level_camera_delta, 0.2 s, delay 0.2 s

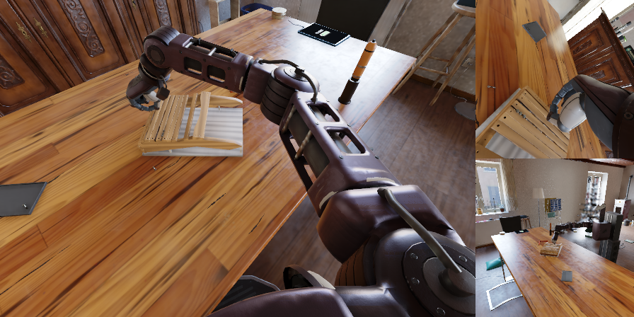R -239 375 446, 2 98 19, -100 1 1, 0, tips 15 34 90, 16 45 91, 6 36 57, -8 35 51, -18 34 46. Base. Head -24 53. Camera 516, 0 80 60, 100 0 0

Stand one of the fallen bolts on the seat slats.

R500536500t500501500i500498499m500500500l500500500 B500500500
